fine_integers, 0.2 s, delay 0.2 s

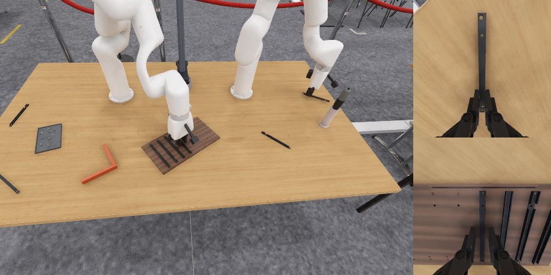R 415 -23 796, 0 1 -100, 56 -83 -1, 23. L 114 709 797, 0 0 -100, 85 -53 0, 9. Camera 1005 -18 1514, -63 11 -77, 11 99 6
41474,-2344,79617,-29955,-9242,-6,2271,11392,70887,79706,-27443,-15289,23,889

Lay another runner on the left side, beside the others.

41484,-2517,82312,-29633,-8915,-152,2281,12821,67140,83987,-27495,-15239,61,0
